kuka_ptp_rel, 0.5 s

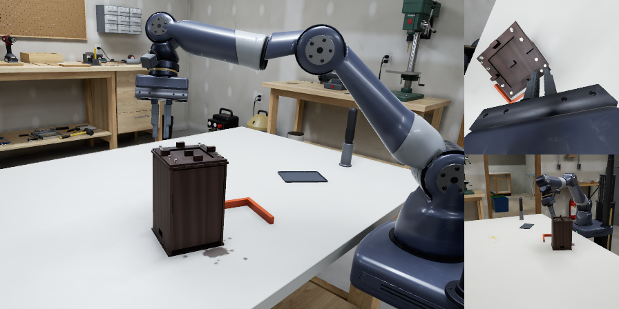R joints -32 56 26 18 102 -105, 541 374 233, -23 21 -95, 65 76 2, 12. Torso joints 405. Base. Camera -118 867 436, 64 -71 -29, -73 -68 6

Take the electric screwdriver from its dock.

PTP_REL {A1 0.01, A2 0.07, A3 -1.94, A4 0.14, A5 1.78, A6 0.58}
